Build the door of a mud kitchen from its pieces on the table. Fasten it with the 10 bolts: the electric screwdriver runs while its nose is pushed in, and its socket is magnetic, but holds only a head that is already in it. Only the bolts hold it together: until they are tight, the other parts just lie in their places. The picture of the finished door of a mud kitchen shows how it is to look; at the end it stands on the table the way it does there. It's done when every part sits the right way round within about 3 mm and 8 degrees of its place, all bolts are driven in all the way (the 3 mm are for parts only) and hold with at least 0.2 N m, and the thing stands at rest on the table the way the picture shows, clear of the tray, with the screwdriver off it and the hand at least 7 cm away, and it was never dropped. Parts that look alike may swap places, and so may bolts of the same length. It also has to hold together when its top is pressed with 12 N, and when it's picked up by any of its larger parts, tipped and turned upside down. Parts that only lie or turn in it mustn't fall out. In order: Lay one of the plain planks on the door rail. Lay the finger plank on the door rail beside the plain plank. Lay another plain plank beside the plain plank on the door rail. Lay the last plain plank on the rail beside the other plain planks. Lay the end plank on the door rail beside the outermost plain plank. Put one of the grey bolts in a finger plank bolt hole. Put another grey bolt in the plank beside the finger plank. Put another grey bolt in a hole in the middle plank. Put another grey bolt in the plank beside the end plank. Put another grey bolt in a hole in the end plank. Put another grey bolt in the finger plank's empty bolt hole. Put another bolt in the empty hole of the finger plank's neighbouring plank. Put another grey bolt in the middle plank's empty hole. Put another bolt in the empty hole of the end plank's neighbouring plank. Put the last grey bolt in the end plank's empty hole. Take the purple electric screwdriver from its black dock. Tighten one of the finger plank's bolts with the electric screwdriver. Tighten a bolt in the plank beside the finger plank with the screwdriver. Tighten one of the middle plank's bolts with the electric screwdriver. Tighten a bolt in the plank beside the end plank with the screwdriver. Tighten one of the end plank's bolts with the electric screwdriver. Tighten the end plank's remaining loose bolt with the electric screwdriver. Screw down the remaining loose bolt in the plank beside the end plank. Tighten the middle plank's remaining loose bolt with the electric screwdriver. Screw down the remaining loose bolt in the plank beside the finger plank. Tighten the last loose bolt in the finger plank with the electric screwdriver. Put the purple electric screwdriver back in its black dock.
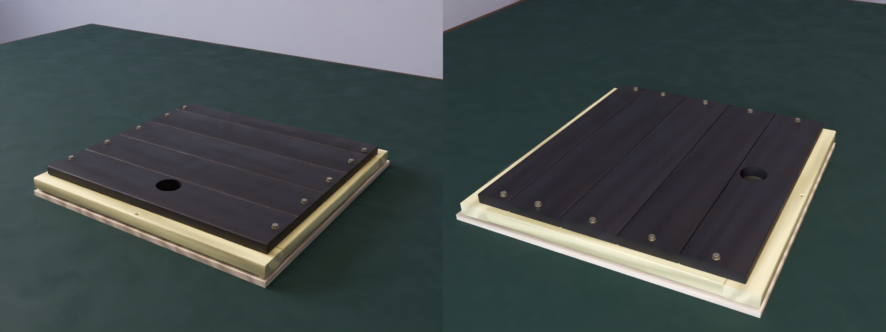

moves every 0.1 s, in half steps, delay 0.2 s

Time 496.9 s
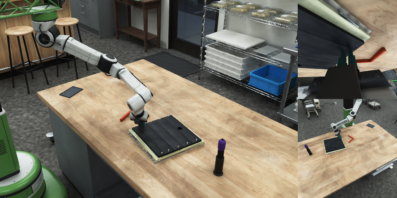C530 R486759630512588545403500526011e436679670

hold
hold
hold
hold
hold
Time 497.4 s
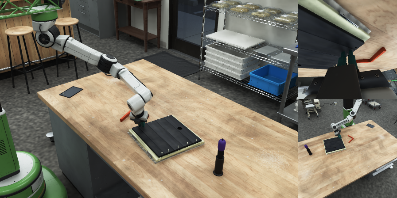C530 R486759630512588545403500526011e436679670

hold
hold
hold
hold
hold
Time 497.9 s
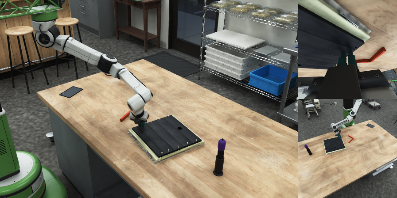C530 R486759630512588545403500526011e436679670

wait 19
R498490501
R494470507498500501500
R485458523493500503503
R466466553482500504500
R448480577477500507500
R441488588473500508500e472526660
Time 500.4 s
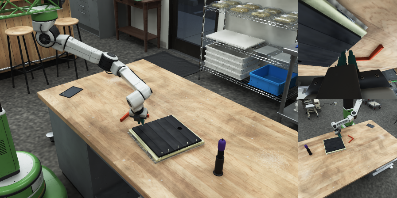C530 R484752634511590542404500526011e438679684

R440492586471500509496
R437496588469500509500
R434498587469498509500e425530637
R433500585469498509505
R433500583469498509500
